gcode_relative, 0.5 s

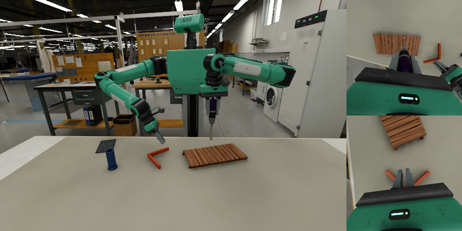R 562 -105 99, -1 50 -86, 98 16 8, 10. L 594 141 274, 0 0 -100, 28 -96 0, 29. Base. Camera 1316 118 515, -92 -20 -33, -19 98 -4

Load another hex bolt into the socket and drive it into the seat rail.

T1 G91 G1 X-34.7 Y-113.1 Z-1.5 A-9.4 B-2.3 C2.6 S10.0
T2 G91 G1 X0.6 Y0.5 Z16.0 A0.0 B0.0 C0.0 S0.3
